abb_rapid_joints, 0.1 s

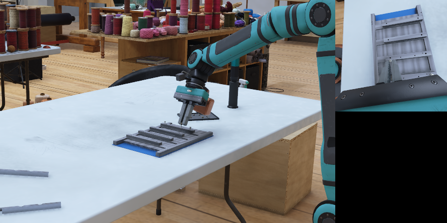R joints 15 6 112 31 73 61, 655 -47 62, 0 51 -86, 100 3 2, 6. Base. Camera -322 1526 572, 54 -81 -25, -83 -56 2
MoveAbsJ [15.3,5.5,111.7,31.1,73.3,60.9], vmax, fine, tool0;
g_MoveTo 5.9;
Set_base [0.0,0.0,0.0];

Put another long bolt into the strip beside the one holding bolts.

MoveAbsJ [15.4,5.5,112.4,31.6,72.6,60.8], vmax, fine, tool0;
g_MoveTo 0.2;
